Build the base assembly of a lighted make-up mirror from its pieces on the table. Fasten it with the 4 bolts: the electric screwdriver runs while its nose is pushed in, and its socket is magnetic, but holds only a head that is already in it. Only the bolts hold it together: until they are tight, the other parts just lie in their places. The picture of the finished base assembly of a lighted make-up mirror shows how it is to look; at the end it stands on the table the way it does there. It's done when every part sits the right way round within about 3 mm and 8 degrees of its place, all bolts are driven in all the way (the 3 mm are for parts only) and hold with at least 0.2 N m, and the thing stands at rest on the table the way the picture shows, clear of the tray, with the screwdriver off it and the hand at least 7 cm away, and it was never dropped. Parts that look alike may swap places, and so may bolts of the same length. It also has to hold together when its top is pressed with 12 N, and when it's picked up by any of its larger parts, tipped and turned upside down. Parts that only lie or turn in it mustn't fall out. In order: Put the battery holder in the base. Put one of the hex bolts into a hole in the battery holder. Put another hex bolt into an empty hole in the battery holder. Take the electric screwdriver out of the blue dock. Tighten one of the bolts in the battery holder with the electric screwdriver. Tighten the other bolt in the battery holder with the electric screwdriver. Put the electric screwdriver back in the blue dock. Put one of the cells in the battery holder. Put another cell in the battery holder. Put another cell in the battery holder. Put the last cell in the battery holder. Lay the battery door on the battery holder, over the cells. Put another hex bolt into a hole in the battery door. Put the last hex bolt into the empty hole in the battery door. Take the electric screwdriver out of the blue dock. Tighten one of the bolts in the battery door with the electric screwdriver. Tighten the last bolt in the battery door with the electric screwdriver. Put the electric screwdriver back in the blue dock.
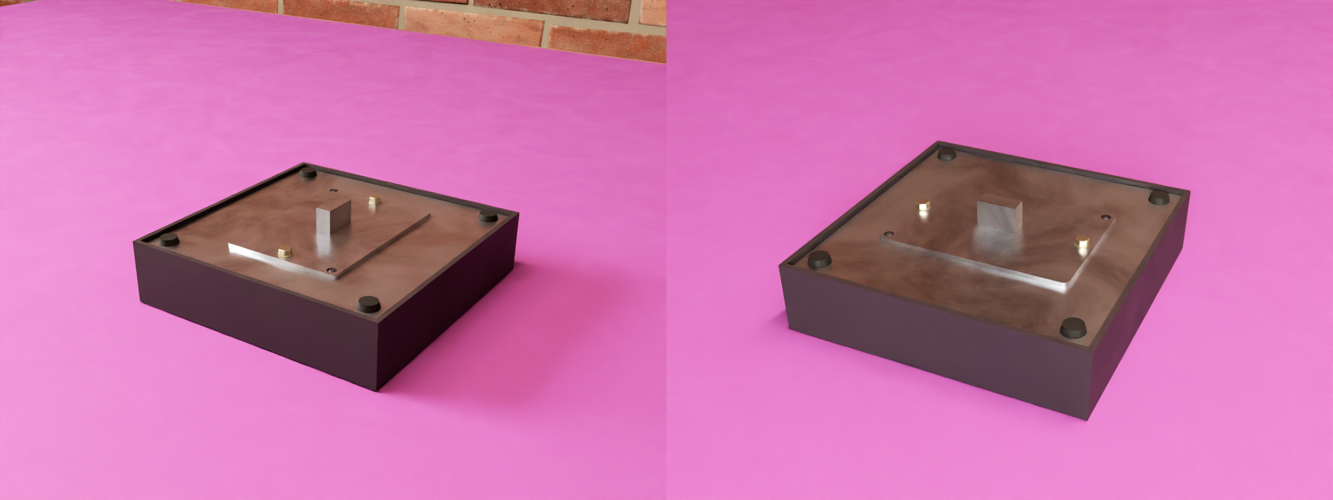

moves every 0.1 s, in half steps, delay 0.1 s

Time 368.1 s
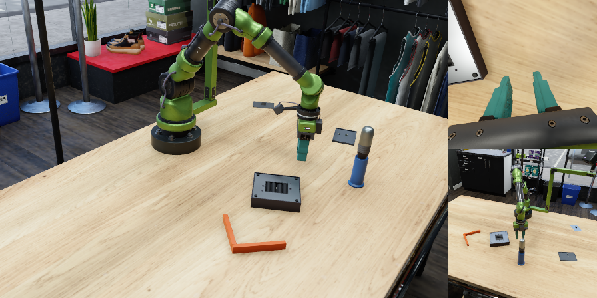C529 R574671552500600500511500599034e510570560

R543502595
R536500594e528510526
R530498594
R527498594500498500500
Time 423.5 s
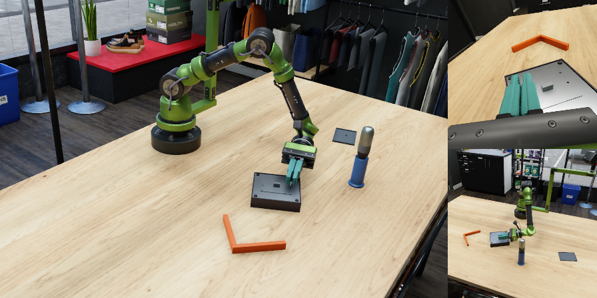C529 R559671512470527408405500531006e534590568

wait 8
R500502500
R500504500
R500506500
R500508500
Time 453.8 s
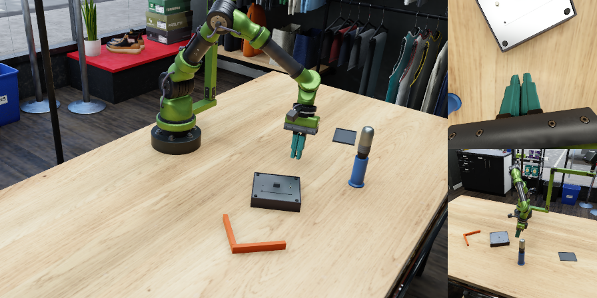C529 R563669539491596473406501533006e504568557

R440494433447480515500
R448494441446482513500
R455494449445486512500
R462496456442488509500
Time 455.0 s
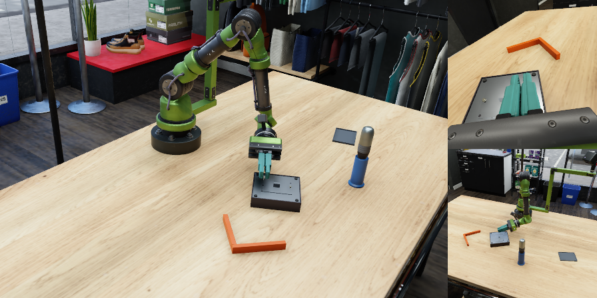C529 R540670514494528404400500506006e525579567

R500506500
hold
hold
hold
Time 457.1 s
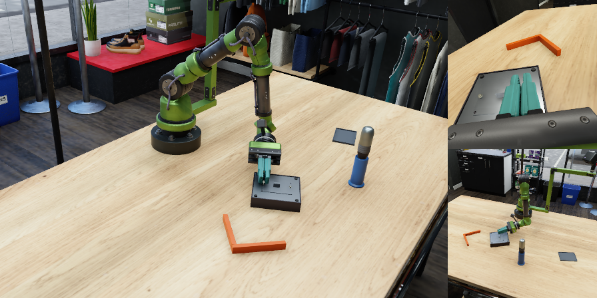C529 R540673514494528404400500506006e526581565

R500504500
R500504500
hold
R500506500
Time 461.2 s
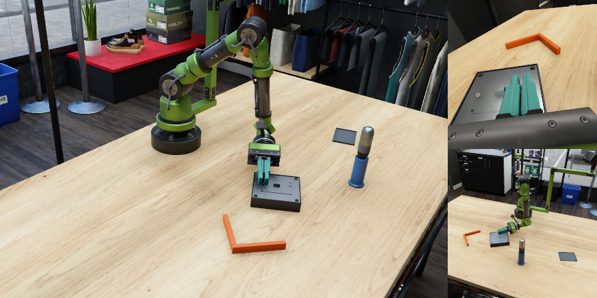C529 R540674514494527404400500506006e527582565

hold
R500502500
hold
R499502499
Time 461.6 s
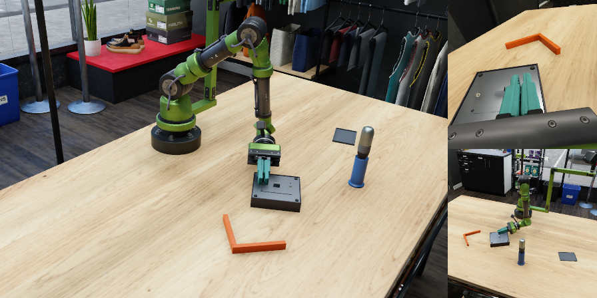C529 R540674514494527404400500506006e527582565

R501502499
R501502499
R500502500
R500504500500500500514
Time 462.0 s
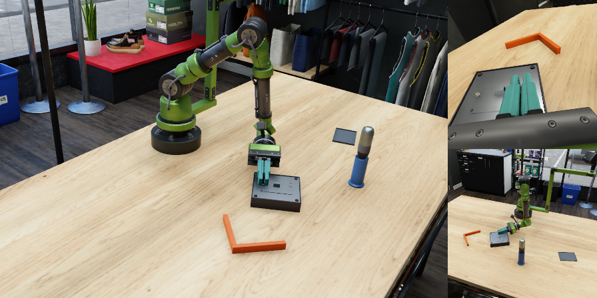C529 R540674514494527404400500506006e527583565

R500504500500500500507
hold
hold
hold
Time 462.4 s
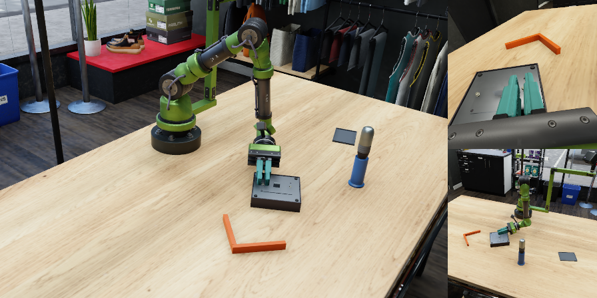C529 R540674514494527404400500506020e528583565

hold
hold
hold
hold
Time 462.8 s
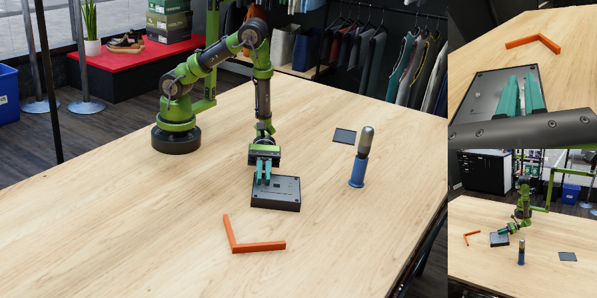C529 R540674514494527404400500506013e528583565

hold
hold
hold
hold
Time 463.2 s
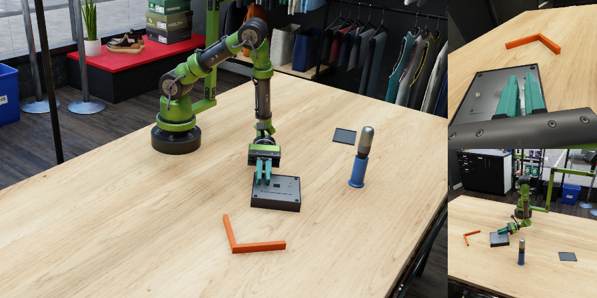C529 R540674514494527404400500506013e528583565

hold
hold
hold
hold
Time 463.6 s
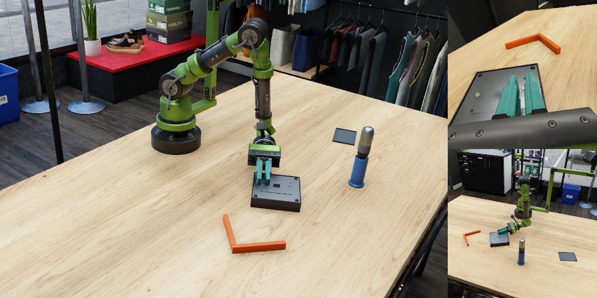C529 R540674514494527404400500506013e528583565

hold
hold
hold
hold
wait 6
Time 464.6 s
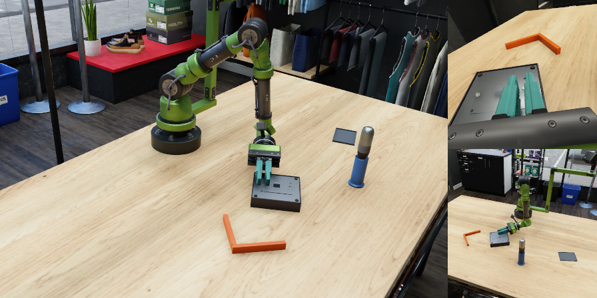C529 R540674514494527404400500506013e528583565

hold
hold
hold
hold
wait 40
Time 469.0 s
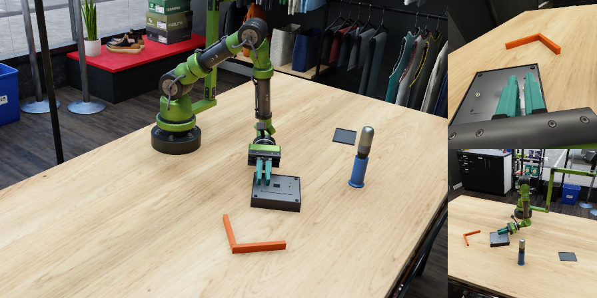C529 R540674514494527404400500506013e528583565

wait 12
R500502500
R500500500
R500494500
R501484501
R503472500503500500540
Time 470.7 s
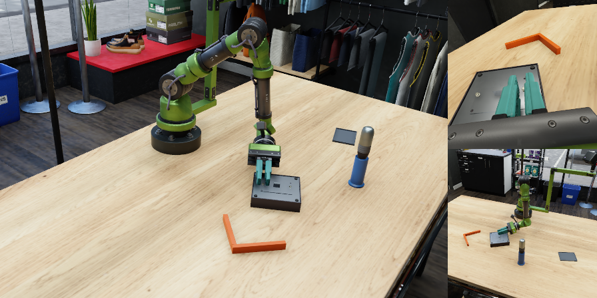C529 R540674514494527404400500506013e527581566

R503458500503502500540
R507452499507510499540
R518456502513518496540
R530464505520528495536
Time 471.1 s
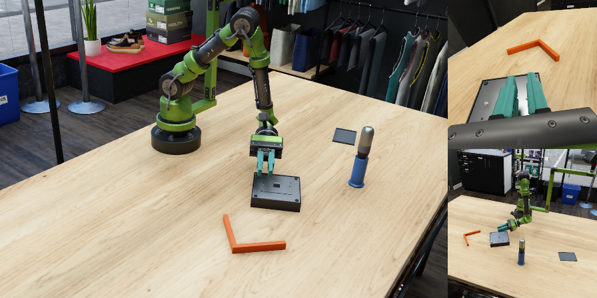C529 R542665514490531406401500511033e519573568

R539474509528538492500
R547482513533544491500
R551486515534546486500e507514476
R551490515533546482500
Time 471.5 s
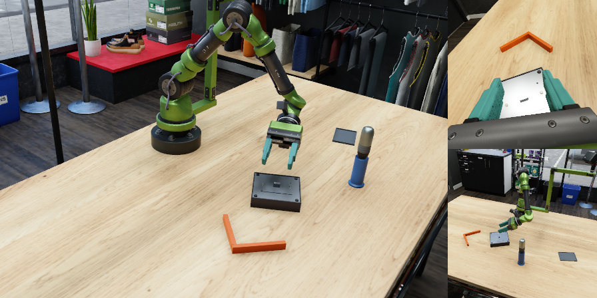C529 R551659516467551421408501539062e517573565

R549490516531546481500
R549488519530546479500
R552486519527546476500
R553486520524546473500
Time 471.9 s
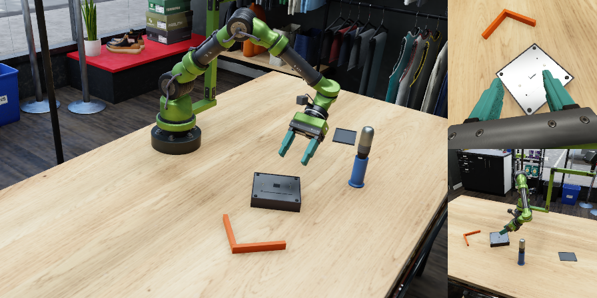C529 R561657520454573449427501568062e521579560

R555488522522546471500
R553488523519548468500
R551488526516548468500
R551488529515546466500
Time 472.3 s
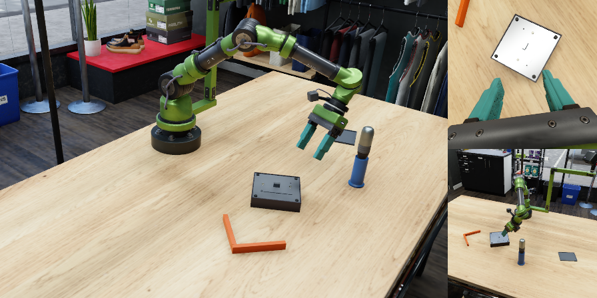C529 R573654525459588478456502590062e524584557

R551488532510546465500
R551488532508546465500
R550488535506546463500e476484487
R549486536502546462500
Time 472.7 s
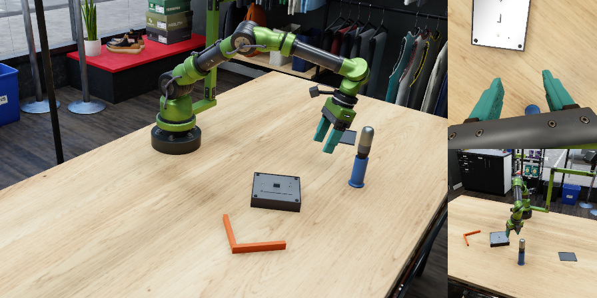C529 R584652532479598496489502599062e521583554

R546484536498548463500
R545484535496544465500
R538488530496538470500
R528490523497528477500
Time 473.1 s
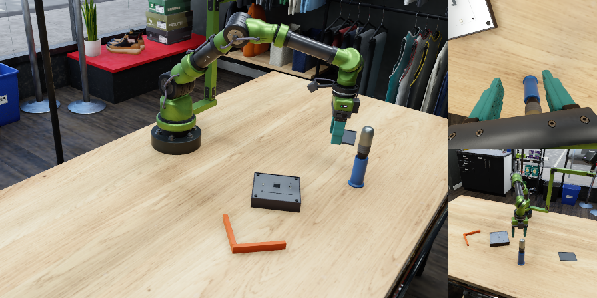C529 R594648539504600497523502597062e516576556

R520494514497518486500
R511496506499510493500
hold
R500500500
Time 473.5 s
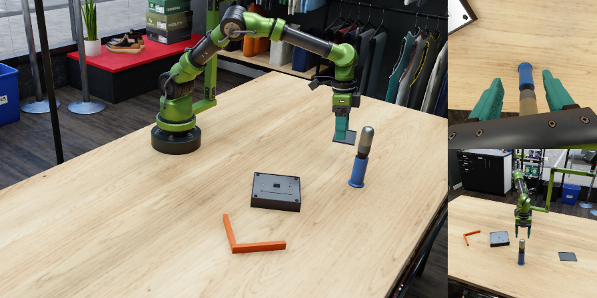C529 R598647542513599495535500594062e515575558

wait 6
R501502499500500500492
R506506497
R514512495
R524520490
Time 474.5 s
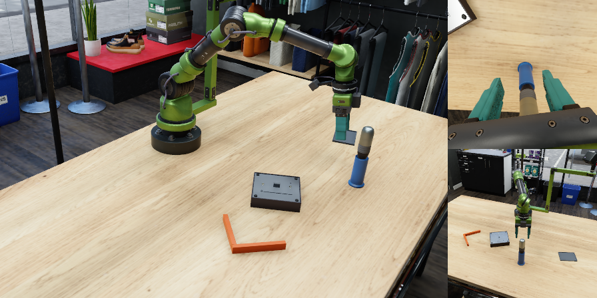C529 R598648542513599495535500594060e516576557

R533524488
R536528485
R537526486
R536522488
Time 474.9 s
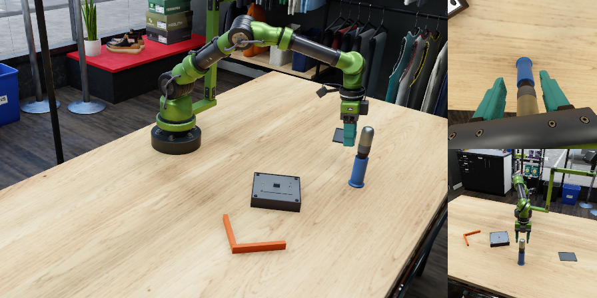C529 R605653539513599495535500594054e524584556

R533518488
R531516486
R527512490
R520510495
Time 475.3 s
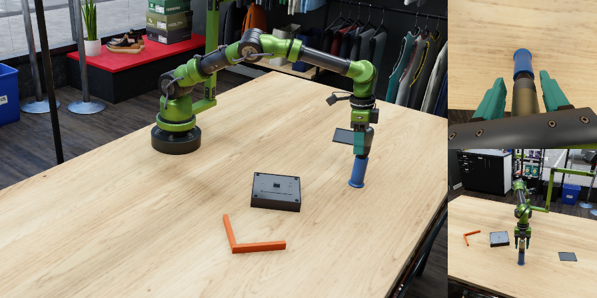C529 R612657536513599495535500594054e530592556

R513508496
R507506496
hold
hold
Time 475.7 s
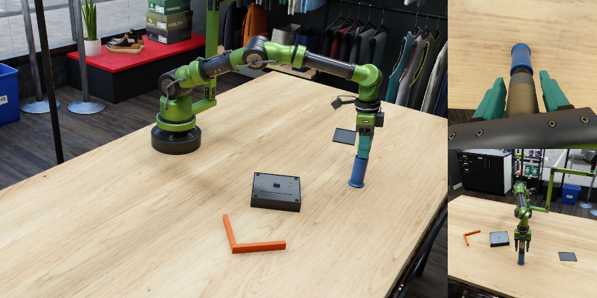C529 R615659536513599495534500594054e532594556

R500500500500500500460
R500500500500500500460
R500500500500500500460
hold
R500500500500500500462
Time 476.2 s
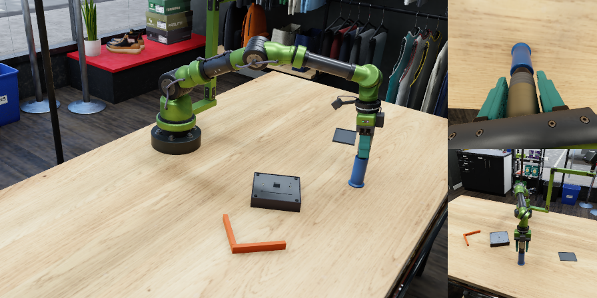C529 R615659536513599495534500594038e532594556

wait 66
R500496500
R500490500
R500480500
R500464500
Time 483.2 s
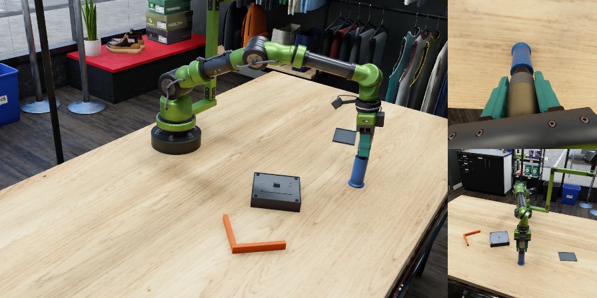C529 R615657536513599495534500594038e532594556

R500448500
R500434500
R500424500
R499426499
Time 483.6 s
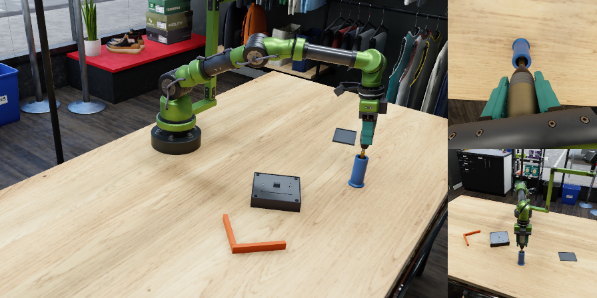C529 R615644535513599495534500594038e532593559

R494436497
R482448490500502500500
R466458480500506500500
R447470468500510500500
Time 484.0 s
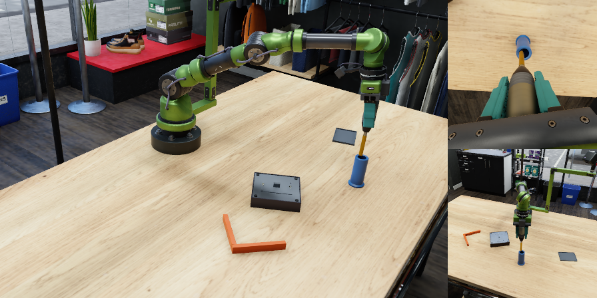C529 R611632533513599495536500593038e530590559

R428478461500512500500
R411480455500514500500e414430475
R404484456500514500500
R400488458500516500500
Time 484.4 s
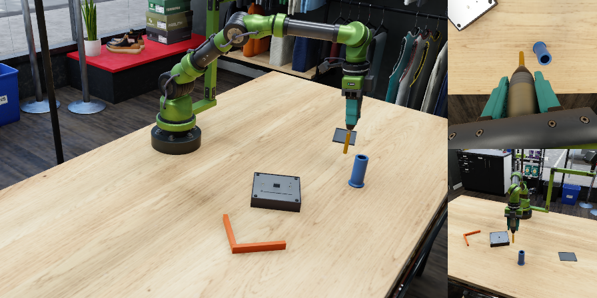C529 R593629524513599493545500589038e513575555

R400490461501516501500
R399494465501516501500
R400500472499516501500
R400510478499516501500
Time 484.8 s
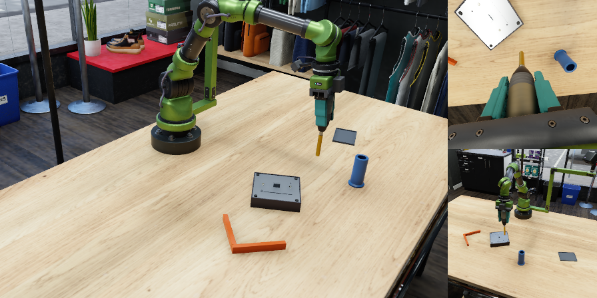C529 R572628516512599492556500583038e496564558

R400518483501516501500
R404530487501516501500
R411542492500514500500
R428548495500512500500
